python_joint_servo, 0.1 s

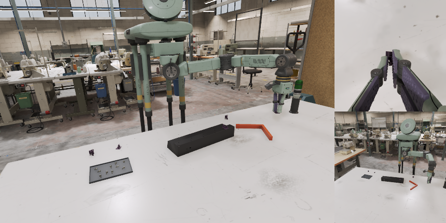R joints -71 96 90 67 85 93 114, 733 386 72, 0 0 -100, -94 34 0, 7. Torso joints 599. Base. Camera 1373 -503 429, -87 35 -34, 39 92 -6
arm.servo_j([-1.237, 1.680, 1.567, 1.167, 1.475, 1.617, 1.988])
arm.gripper.move(0.007)
torso.move(0.599)
base.move(0.000, 0.000, 0.000)

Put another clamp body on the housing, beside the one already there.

arm.servo_j([-1.239, 1.686, 1.564, 1.185, 1.471, 1.621, 1.959])
arm.gripper.move(0.005)
